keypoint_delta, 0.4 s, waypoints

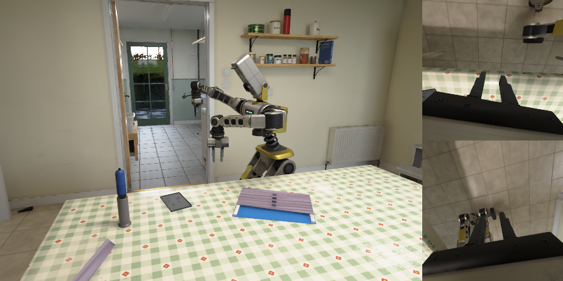R -104 283 1824, 1 100 0, -27 0 96, 30. L 34 442 1302, 0 100 0, 100 0 9, 31. Base. Camera 554, 0 25 97, 100 0 0

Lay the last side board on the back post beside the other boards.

R493500476502501501498501499 L520501484499500502499499498 B497500487
